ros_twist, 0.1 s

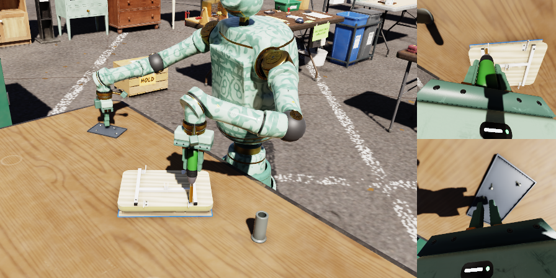R 559 -318 31, 0 0 -100, 8 100 0, 14. L 476 393 189, 0 0 -100, 76 -64 0, 33. Base. Camera 963 1350 849, -43 -77 -47, -89 46 6

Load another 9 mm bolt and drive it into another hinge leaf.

right_twist: {linear: {x: 0.000, y: 0.000, z: 0.000}, angular: {x: 0.00, y: 0.00, z: 0.00}}
right_gripper: {position: 0.014}
left_twist: {linear: {x: 0.001, y: -0.004, z: -0.004}, angular: {x: 0.00, y: 0.00, z: 0.00}}
left_gripper: {position: 0.023}
cmd_vel: {linear: {x: 0.000, y: 0.000}, angular: {z: 0.00}}
